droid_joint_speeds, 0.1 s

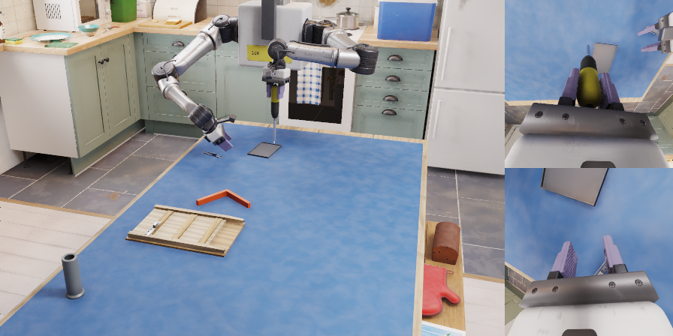R joints 62 29 -87 82 -71 73 -66, 467 -69 57, -46 47 -76, 87 40 -28, 45. L joints 85 38 -81 116 86 -95 65, 464 130 279, 5 -2 -100, -20 -98 1, 32. Torso joints 500. Base. Camera 2425 655 877, -87 -27 -41, -30 95 0

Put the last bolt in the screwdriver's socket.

[0.29, 0.14, -0.33, 0.44, -0.67, -0.17, 1.23, 0.52, -0.07, 0.51, -0.01, -0.01, -0.04, 0.11, -0.52, 1.00, 0.019, 0.000, 0.000, 0.00]
